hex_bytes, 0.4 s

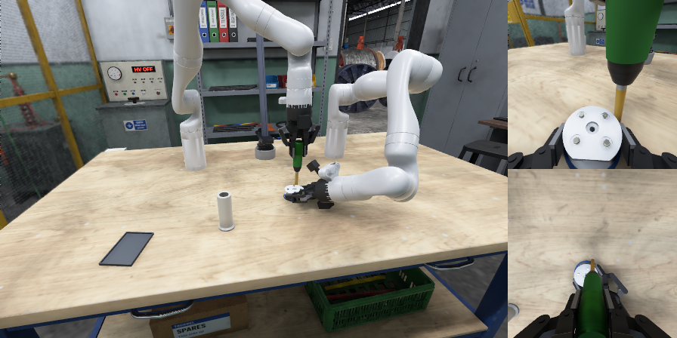R 137 253 722, 4 100 0, 99 -4 16, 29. L 134 398 697, -64 42 65, 71 0 70, 65. Camera 415, -1 40 92, 100 2 0

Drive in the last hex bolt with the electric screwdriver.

800800800800800800FFF8008008008008008004CF
